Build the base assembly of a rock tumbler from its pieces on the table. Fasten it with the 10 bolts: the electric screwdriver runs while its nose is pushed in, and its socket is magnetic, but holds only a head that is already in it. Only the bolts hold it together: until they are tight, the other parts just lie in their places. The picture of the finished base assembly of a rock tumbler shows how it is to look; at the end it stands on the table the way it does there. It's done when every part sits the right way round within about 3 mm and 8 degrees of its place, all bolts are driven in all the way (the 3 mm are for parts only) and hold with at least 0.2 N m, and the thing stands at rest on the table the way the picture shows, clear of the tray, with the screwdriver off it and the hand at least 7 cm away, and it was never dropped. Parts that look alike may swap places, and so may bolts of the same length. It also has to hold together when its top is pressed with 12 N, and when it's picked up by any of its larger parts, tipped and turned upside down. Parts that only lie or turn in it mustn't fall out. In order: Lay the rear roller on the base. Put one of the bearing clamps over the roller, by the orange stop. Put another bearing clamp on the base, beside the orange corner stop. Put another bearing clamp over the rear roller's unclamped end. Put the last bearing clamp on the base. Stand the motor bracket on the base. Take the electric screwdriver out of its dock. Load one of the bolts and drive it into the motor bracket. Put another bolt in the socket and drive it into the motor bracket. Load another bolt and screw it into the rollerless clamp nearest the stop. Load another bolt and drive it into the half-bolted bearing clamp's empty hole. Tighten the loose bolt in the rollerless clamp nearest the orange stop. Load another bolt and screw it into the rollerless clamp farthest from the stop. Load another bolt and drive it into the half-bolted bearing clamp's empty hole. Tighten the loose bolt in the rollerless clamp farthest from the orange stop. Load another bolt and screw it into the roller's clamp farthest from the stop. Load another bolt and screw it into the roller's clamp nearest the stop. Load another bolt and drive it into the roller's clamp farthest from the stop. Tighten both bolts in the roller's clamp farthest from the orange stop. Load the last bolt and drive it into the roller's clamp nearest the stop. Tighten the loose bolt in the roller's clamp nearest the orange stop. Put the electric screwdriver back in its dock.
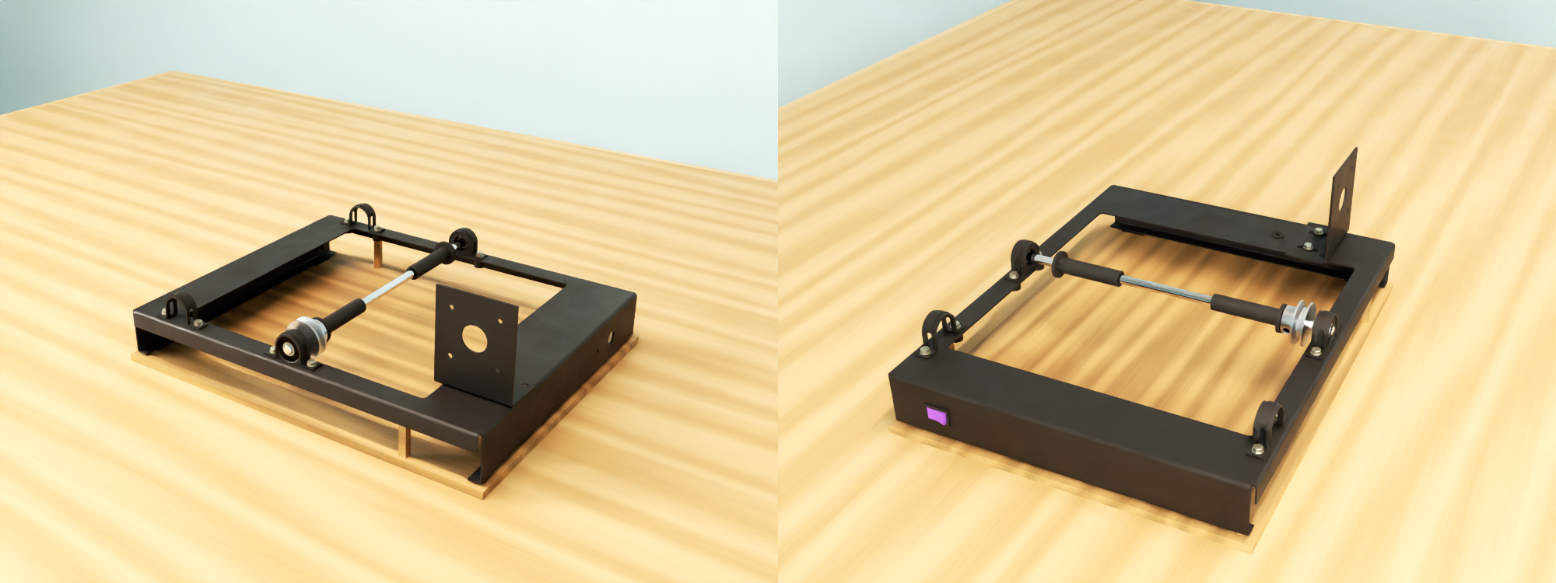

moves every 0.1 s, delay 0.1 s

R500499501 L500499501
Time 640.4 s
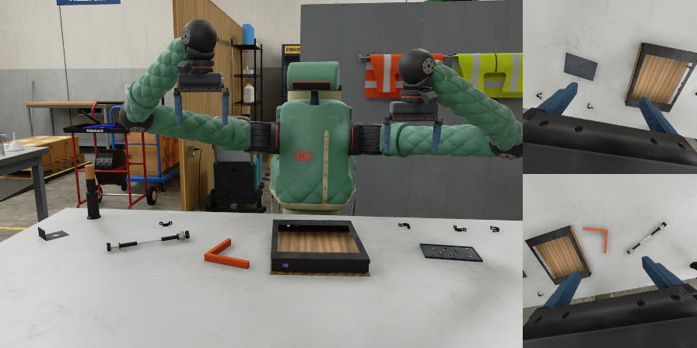C513 R459534526498600499401499513110e392533617 L595553516502600499401502510110e694551574

R500498501
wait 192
R501499501
hold
hold
Re501497496 L501499501e499498498
hold
Re500495497 Le500496499
R500501502
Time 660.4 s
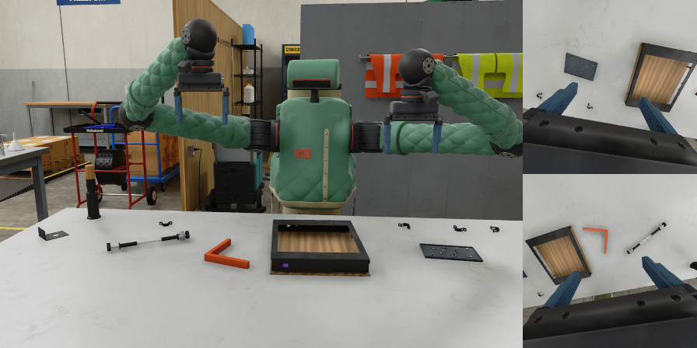C513 R459534526498600499401499513110e391531618 L595553516501600499401502510110e695549575

Re500495497 Le499495499
hold
Re500492497 Le500493499
Re499493497 Le500494499
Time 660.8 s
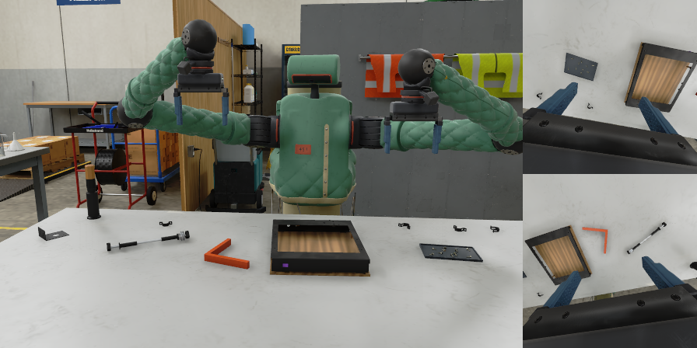C513 R459535526498600499401499513110e390529619 L595553516502600499401502510110e696547575

Re499490497 L500498501e500491499
Re499493497 Le500493499
Re500492497 Le500493499
Re500491497 Le500492499
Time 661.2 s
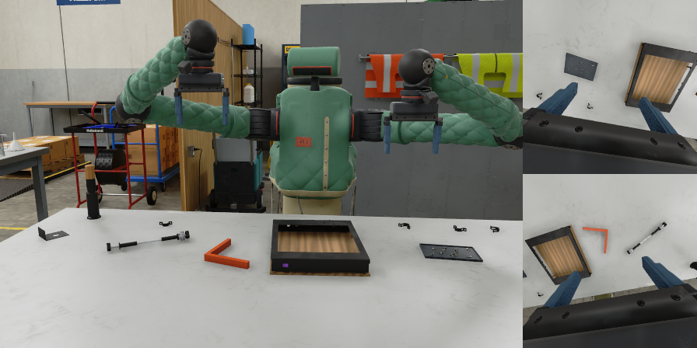C513 R459535526498600499401499513110e388524620 L595553516502600499401502510110e698542576

Re500491497 Le500492499
Re500490497 Le500491500
Re500490497 Le500491500
Re500489497 Le500490500
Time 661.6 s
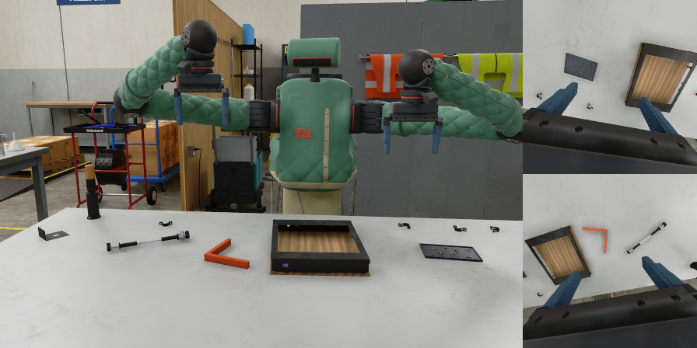C513 R459535526498600499401498513110e386519621 L595553516501600499401502510110e699537577

Re500489497 Le499490500
Re500489497 Le499489500
Re500489497 Le499489500
Re500488497 Le499489500
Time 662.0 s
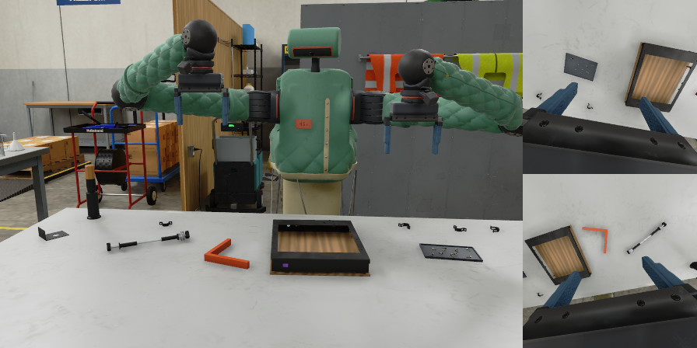C513 R459535526498600499401499513110e385513622 L595553516502600499401502510110e701531578

Re501488497 Le499489500
Re501488496 Le499489500
Re501488496 Le498489500
Re501488496 Le498489500
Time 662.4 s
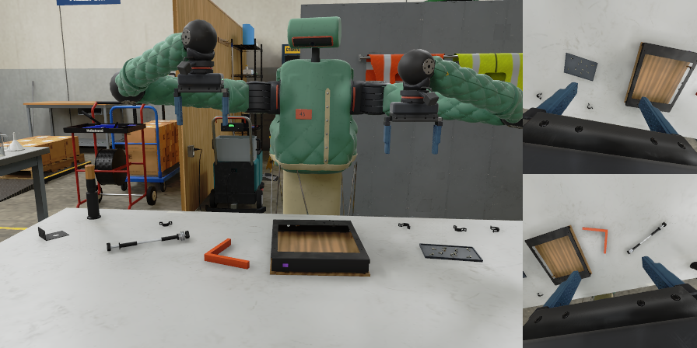C513 R459535526498600499401498513110e383507623 L595553516501600499401502510110e702525580

Re501488496 Le498489500
Re502488496 Le498489499
Re502488496 Le497489499
Re502489496 Le497490499
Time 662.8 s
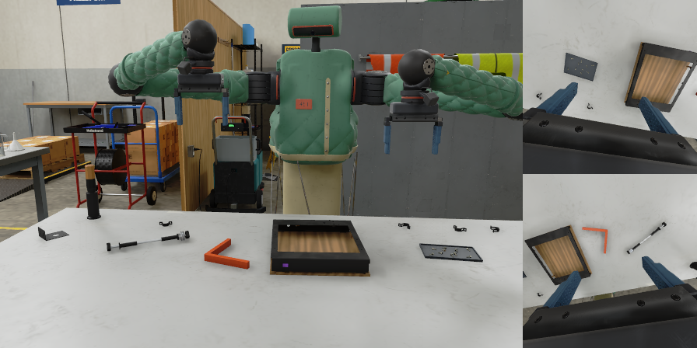C513 R459535526498600499401499513110e382501624 L595553516502600499401502510110e703520581

Re502489495 Le497490499
Re503490495 Le496491499
Re503490495 Le496490499
Re503491495 L500498502e496491498
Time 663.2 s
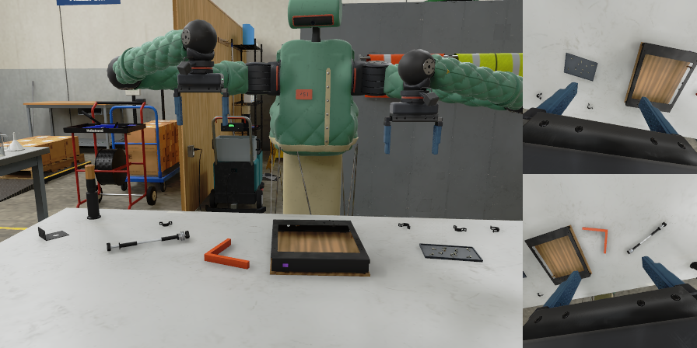C513 R459535526498600499401499513110e382495625 L595553516501600499401502510110e703514582

Re503492495 Le496492498
Re504492495 Le496493498
hold
Re504494494 Le496494498
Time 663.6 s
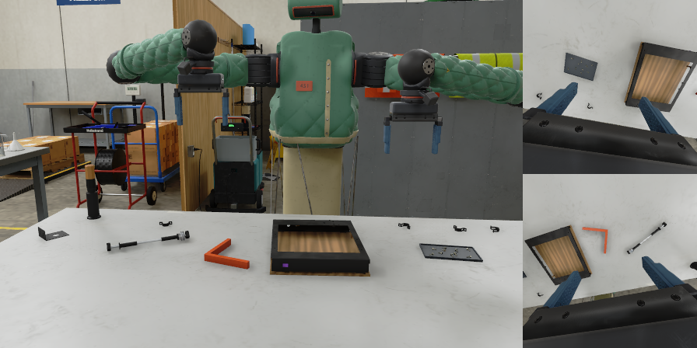C513 R459535526498600499401499513110e382491625 L595553516501600499401501511110e703511582

hold
R501496501e504492494 Le495492498
hold
Re504494494
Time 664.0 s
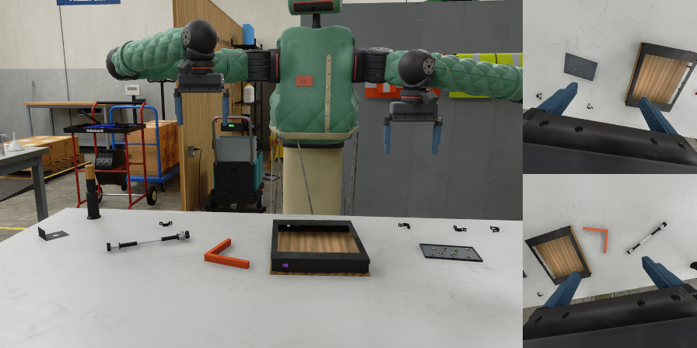C513 R459535526498600499401499513110e381488625 L595553516502600499401502511110e704507583

L501499501
hold
R500498501 Le495498497
hold
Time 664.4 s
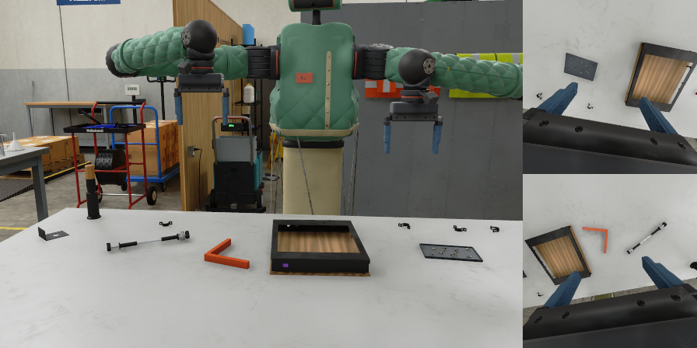C513 R459535526498600499401499513110e381487625 L595553516501600499401502511110e704506583

hold
hold
hold
hold
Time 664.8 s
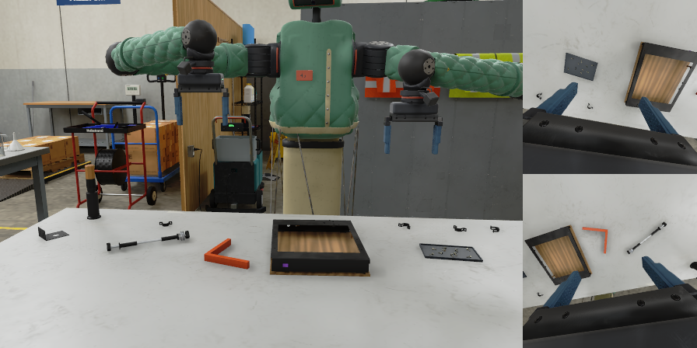C513 R459534526498600499401499513110e381486626 L595553516501600499401501511110e704506583

hold
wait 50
R500498503500501500493 L501498503500500500495
R494494509499503501500 L504495511498502502500
R486491518499507502468 L508492521496504504481
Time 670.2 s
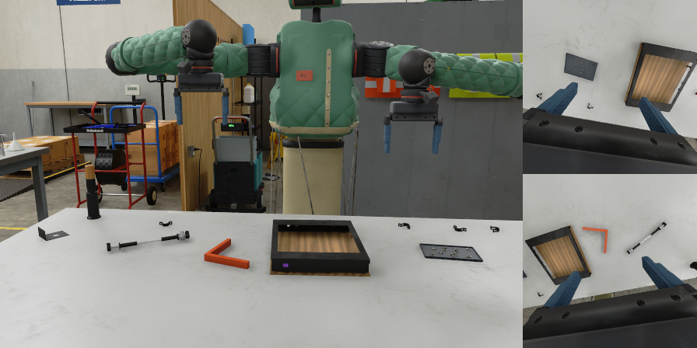C513 R459534526498600499401498514105e380485627 L595553517501600499401501511105e705505584

R477492529499511502500 L513492534494507506500
R472497536498514503482 L515495544493508507481
R473507534498514503500 L517497547492509507500
R477516528498514503496 L517498547492509507482e534495543
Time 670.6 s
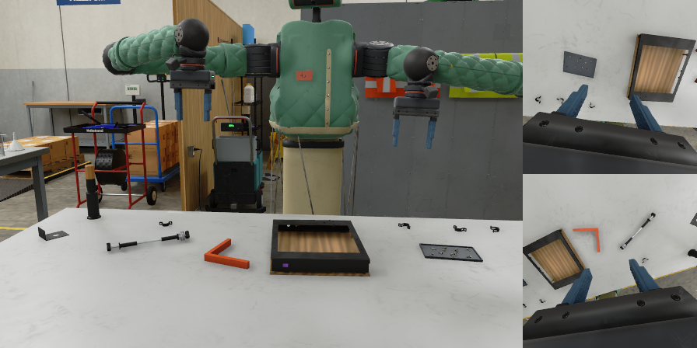C513 R449533538494600497405495530064e373485641 L600550531492599490402494521067e720505599

R483525519498513503500 L518501547492509507500
R489528512498511502500 L517503544492509507489
R493531507499511502500 L515509540491509507500
R495533505498511502500 L513514536491509506494
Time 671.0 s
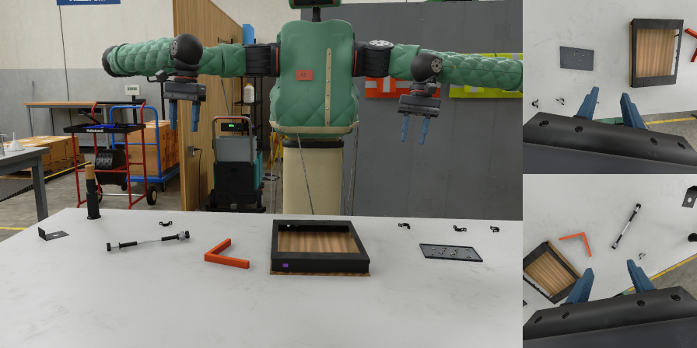C513 R442544546490599496412493547060e370489648 L608551551480596480407488535038e735501622

R496532505498510502500 L510518529492508505500
R496533505498509502500 L508521523493507505500
R496533505498509502500 L505524518493506505500
R496534505497510502500 L504528516493506504500
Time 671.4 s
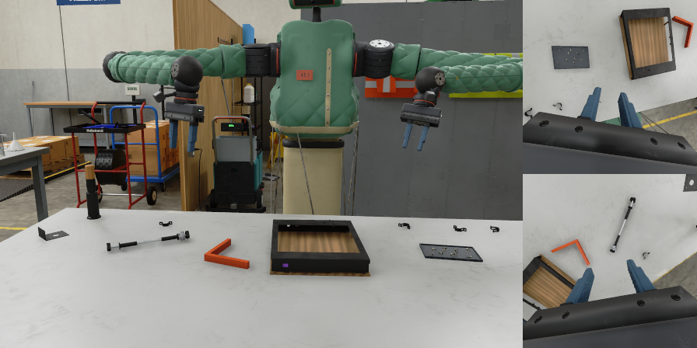C513 R441558547486599495420492560060e369494650 L612559562470591471413486547032e742499637

R495533505497510502500 L504528514493505504500
R495532505498510502500e502509497 L504529513493505504503
R496531505498510501500 L504529512493505503500
R496531504497510501500 L504529511492505503500
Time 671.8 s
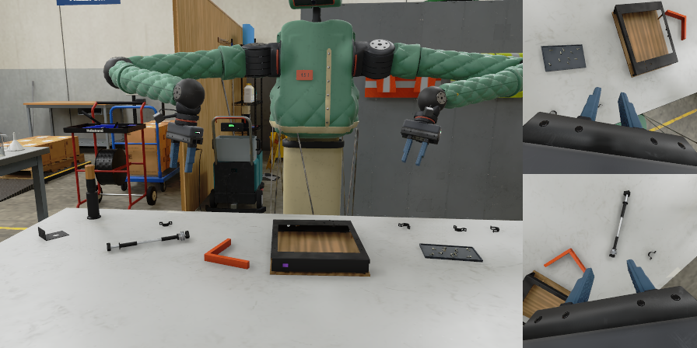C513 R439573549483598494430492571060e370498650 L614572567462586465418486556035e745498646

R496534505497509502500 L504530512492505503496
R496532504497509502500 L504528511493505503500
R496532505497510501500 L504528511493505503500
R496531506497510501500 L504528511492505503500
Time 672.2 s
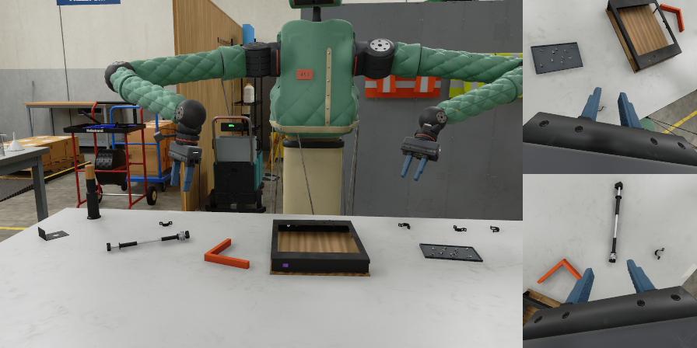C513 R438587550480598493442493581060e370504650 L615584572455580459423489563031e746499651

R496531506496509501500 L504529512492504503500
R495531506496509502500e503511495 L504529513492504503500
R495531505497509502500 L504530513492504502500e499509500
R496529505497509501500 L504529512492504502500
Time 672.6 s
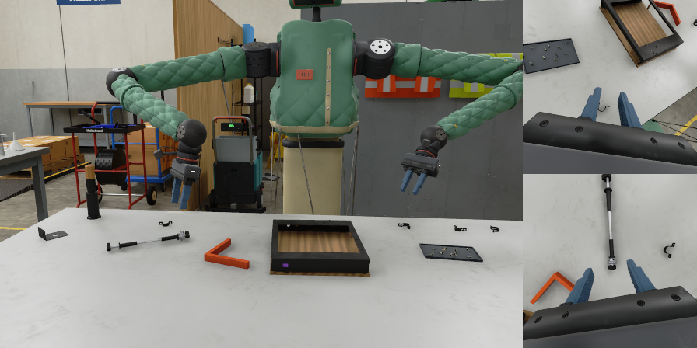C513 R436602552476597492454496589060e371508650 L617597577449572454428493569031e747502653

R497522504497507500500 L502526511492504502500
R498517504498504501500 L502527511493504502500
R499507502 L502520508494503502500
R499501501500501500500 L502513505496502501500
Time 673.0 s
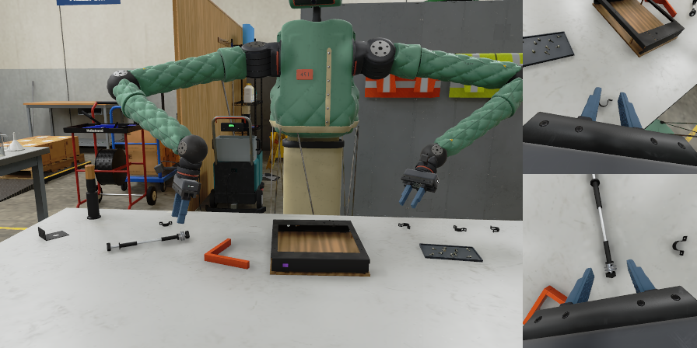C513 R435611553474596491462499592060e372511650 L618609581444566450432498574031e746506654

L501506504
hold
hold
hold
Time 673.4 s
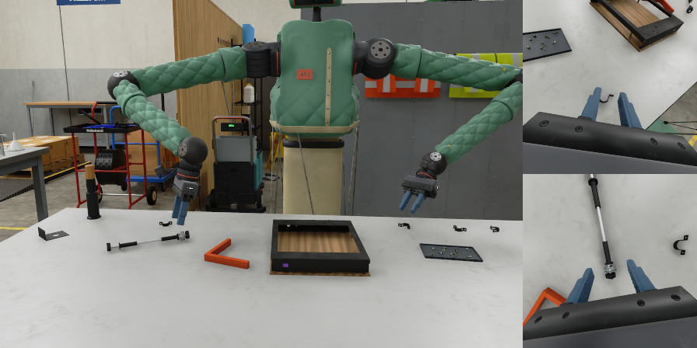C513 R435611553475596491462498593060e372510650 L619611582443564449433500574031e746507655

hold
hold
hold
hold
hold
hold
hold
hold
hold
L500499501
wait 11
R498500500498500499488
R491502498493499493500
R482504495487499486474
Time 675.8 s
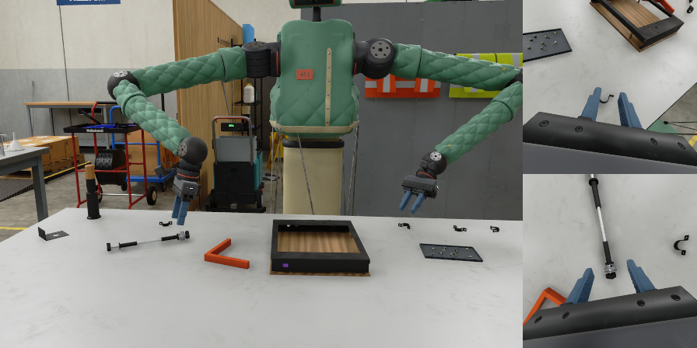C513 R434611553476596489462501593048e371510653 L619611582443564449433500574031e746507654

R474506493481498479500
R471507492478498476484
R470507492478498476500
R475506491480498479497
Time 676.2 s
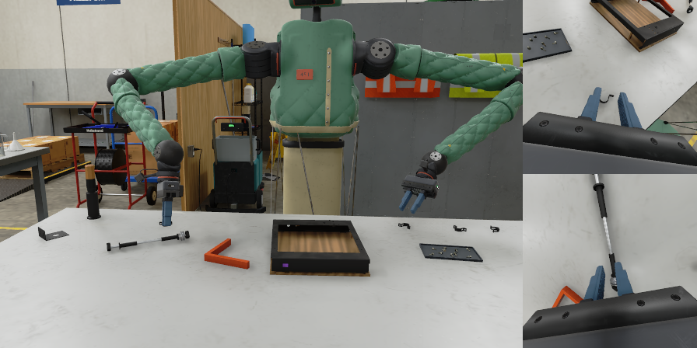C513 R424614550504593463465536587014e365507672 L619611582443564449433500574031e746507655

R482509493486499486500
R492512495492499493500
R499513497
R500511499
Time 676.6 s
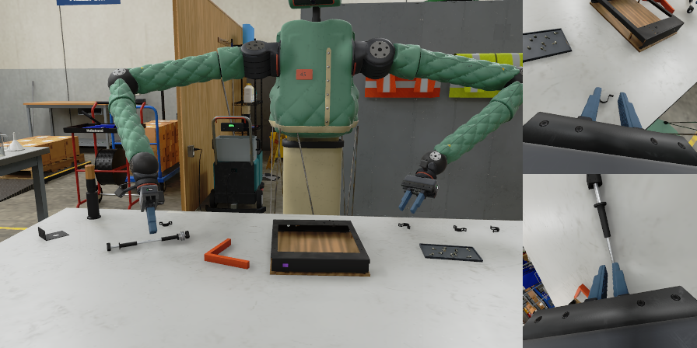C513 R418619547520583448471556578011e364508676 L618611582443564449433500574031e746507654

R500505501
hold
R501498501
hold
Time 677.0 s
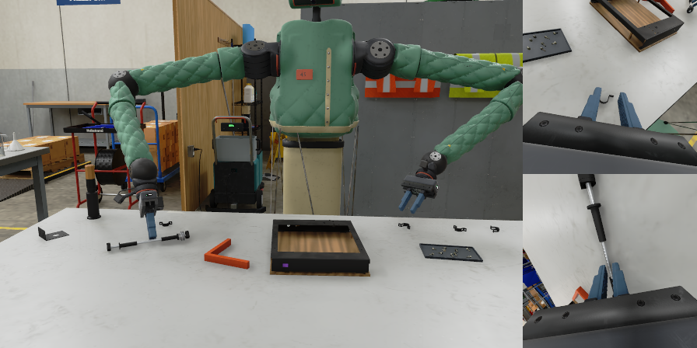C513 R417621547520583448472556578011e364509676 L618611582443564449433500575031e746507654

hold
hold
hold
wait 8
R501501500
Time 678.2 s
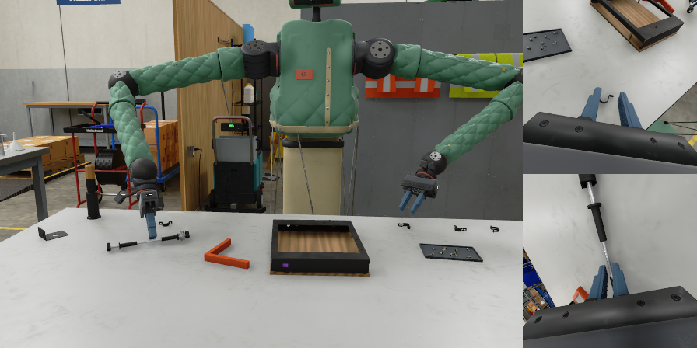C513 R417621547520583448472556578011e364509676 L618611582443564449433500574031e746507654

R501503498
R501504497
R501504497
R501502499
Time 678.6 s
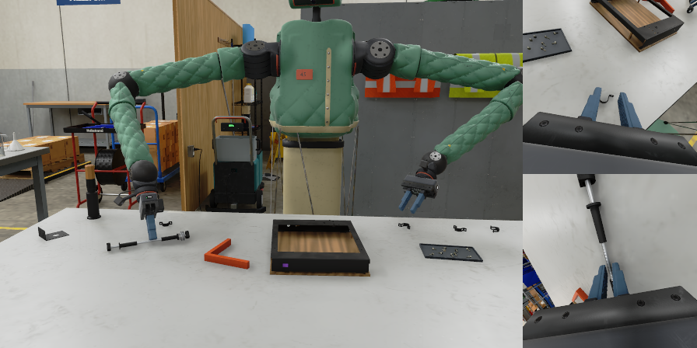C513 R418623545520583448472556578011e365511674 L618611582443564449433500574031e746507654

hold
hold
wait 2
R500499501500500500489
hold
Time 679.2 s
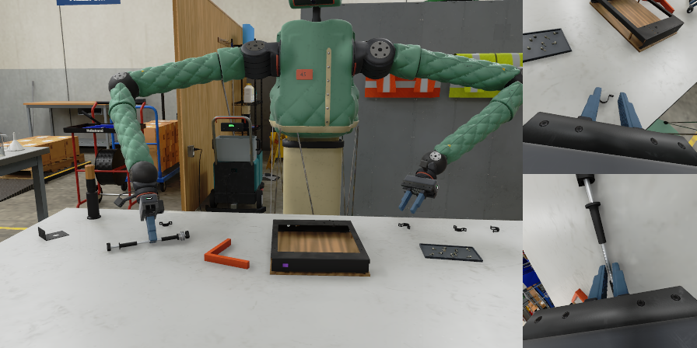C513 R418623545520583448472556578011e365511674 L618611582443564449433500574031e746507655

hold
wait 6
R501499501500500500500
hold
R501498501504500502500
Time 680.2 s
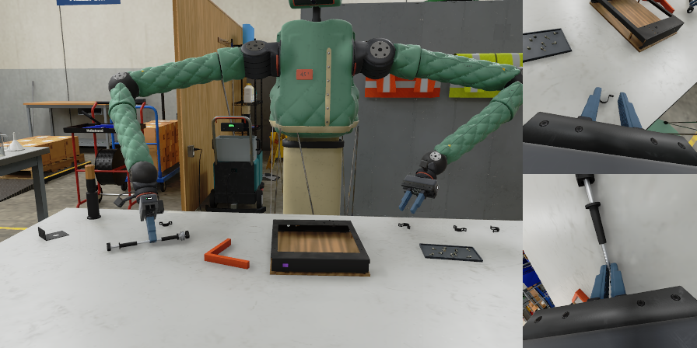C513 R418623545520583448472556578006e365511674 L618611582443564449433500574031e746507654

R501498501512500505500
R501497500521500509500
R501497501527500511500
R501497501530499512500e516503450
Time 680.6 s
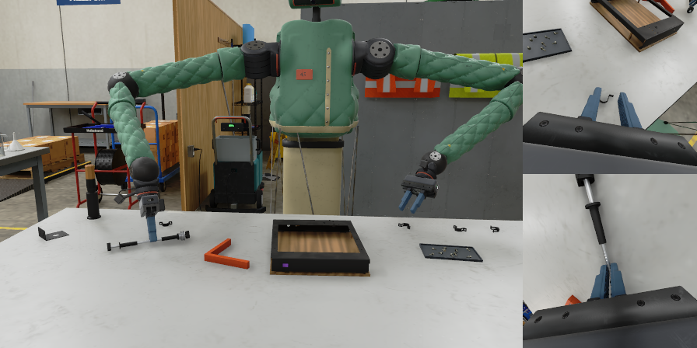C513 R418624545511595472467530590006e367511664 L618611582443564449433500574031e746507655

R500497501531499513500
R500497501531499513500
R499498501529500512500
R500498501524500510500
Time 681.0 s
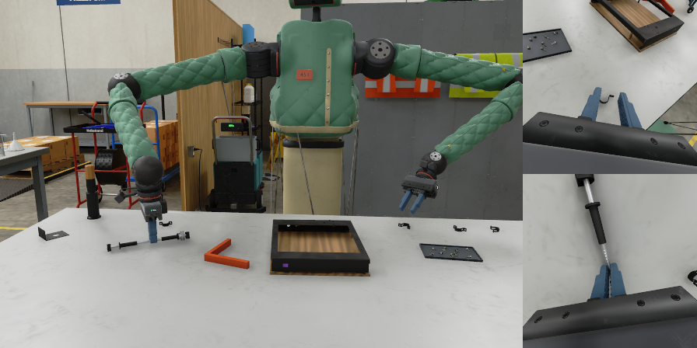C513 R417624546495599516465483592006e375513643 L618611582443564449433500575031e746507654

R500498501518500508500
R500499502511500505500
hold
hold
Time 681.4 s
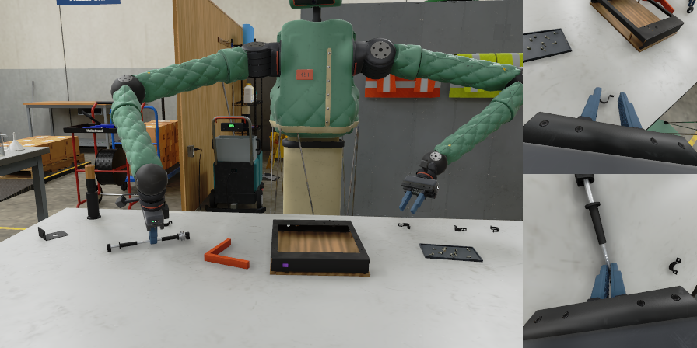C513 R418624546488593533467464587006e380514634 L619611582443564449433500575031e746507655

hold
hold
R500498501500500500515
R500498501500500500505
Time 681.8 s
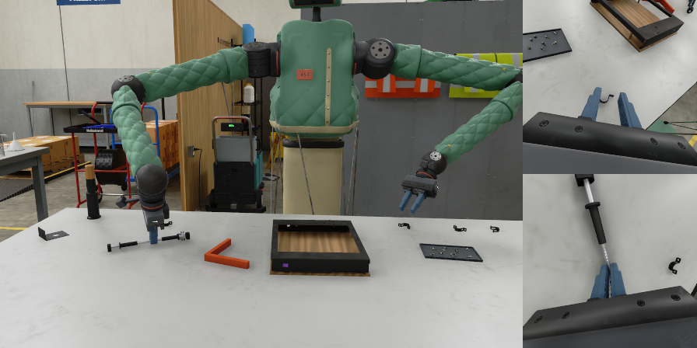C513 R418624546488593533467464587006e380514634 L619611582443564449433500574031e746507655

hold
hold
hold
hold
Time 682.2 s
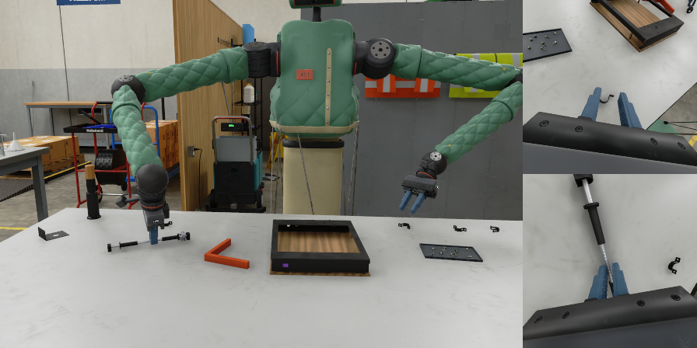C513 R418624546488593533467464587011e380514634 L619611582443564449433500574031e746507655

hold
hold
hold
hold
R500499501499500500503
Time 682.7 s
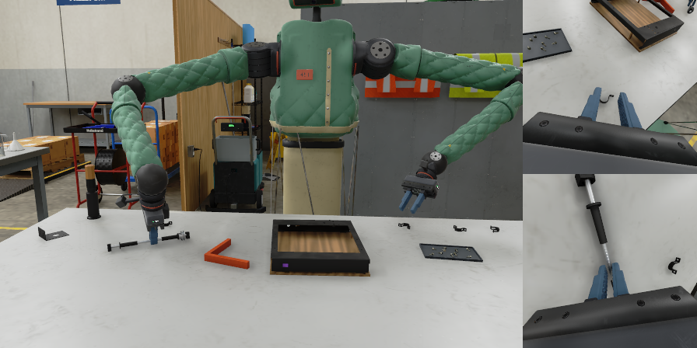C513 R418624546488593533467464587011e380514634 L619611582443564449433500574031e746507655

R500499500493500497500
R500499500484500493504
R498499502475500490500e478494539
R499499503471501488500
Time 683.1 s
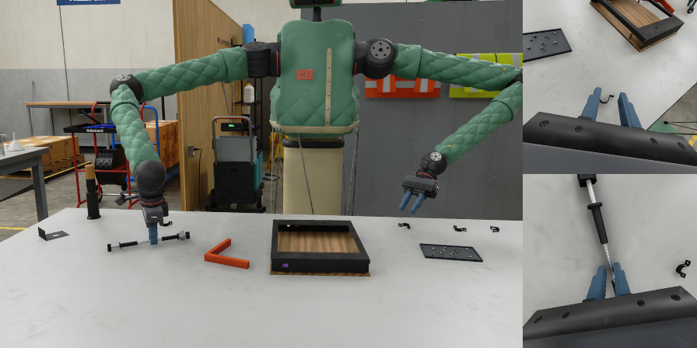C513 R418624546495599513465486593015e374512644 L619611582443564449433500575031e746507655

R499499502469501487500
R500499500469500487500
R500499500470500488500
R501499499472501488496
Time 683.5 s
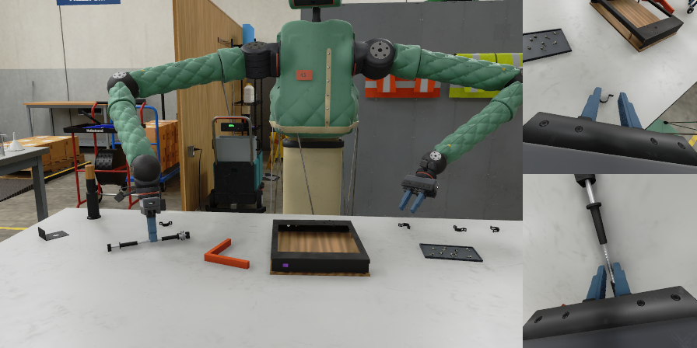C513 R418623546512595470467533589015e367511665 L619611582443564449433500574031e746507655

R501499500478500491500
R500499501484500493500
R501498501491500496500
hold
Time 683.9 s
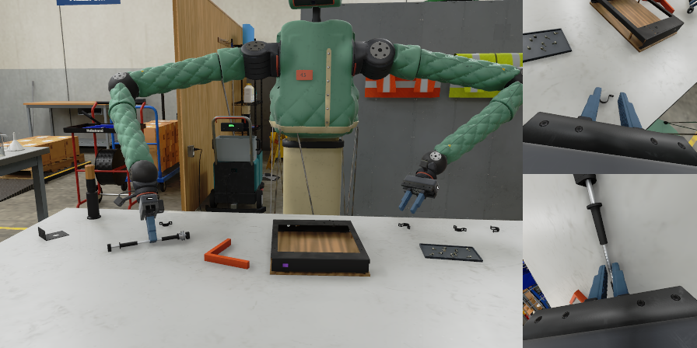C513 R418623545520583448472555578011e365511674 L618611582443564449433500574031e746507655

hold
hold
hold
hold
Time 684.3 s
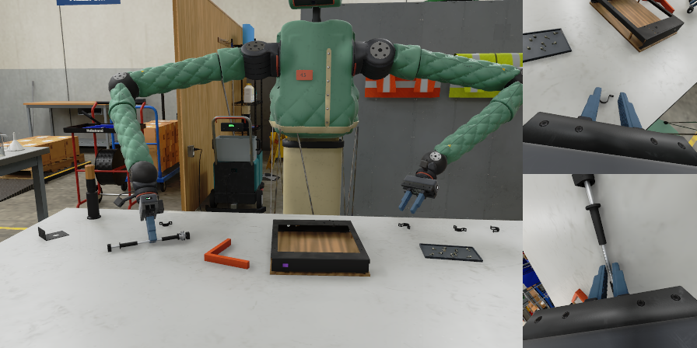C513 R418623545520583448472556578011e365511674 L618611582443564449433500574031e746507655

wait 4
R500499501500500500489
hold
hold
hold
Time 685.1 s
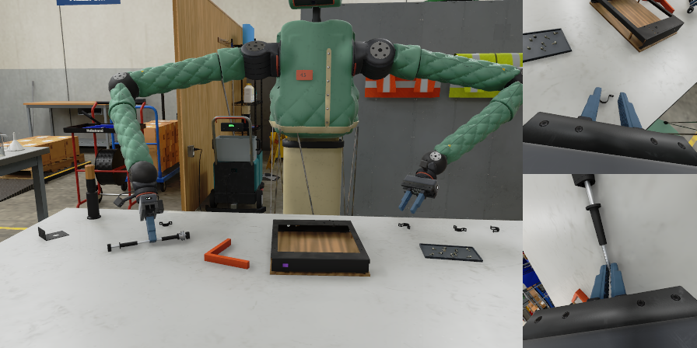C513 R417623545521583448472556578006e365511674 L618611582443564449433500574031e746507655

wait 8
R501496501
R500487501
R502476500501500500500
R508467499504501500500
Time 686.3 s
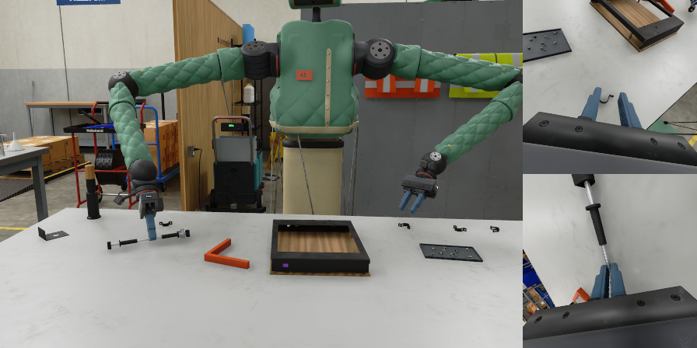C513 R417619545520583449472555578006e364509676 L618611582443564449433500574031e746507655

R516462498508502500500e500489491
R521457498511503500500
R527457498512503500500
R535461498514504501500
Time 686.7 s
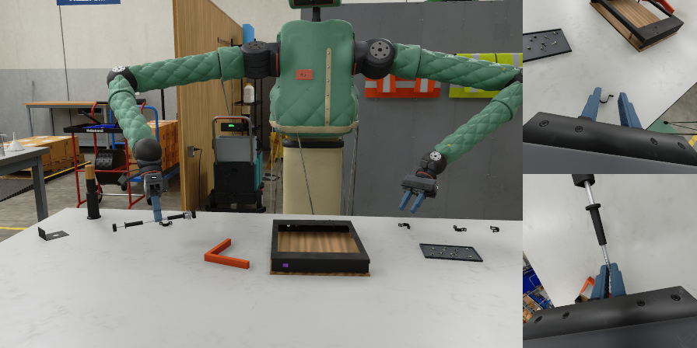C513 R426603544519590460475544586006e364504672 L618611582443564449433500574031e746507655

R541469497515504501500
R546480497514504501500
R549490497513504501500e516507452
R552496497513504502500
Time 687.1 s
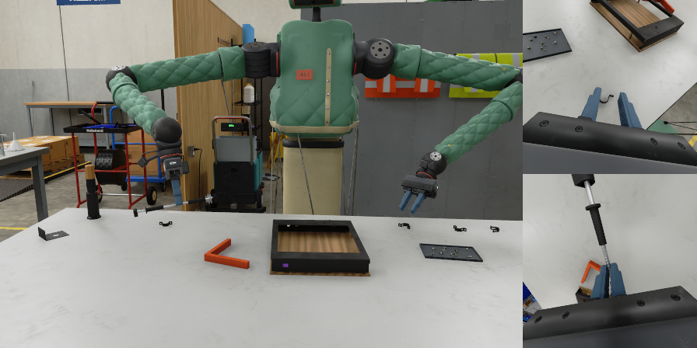C513 R444594542516596478480525595006e368506657 L618611582443564449433500574031e746507655

R552497496512503502500
R552499497512503502500
R552501497512504502500
R552500495512504502500e533510447
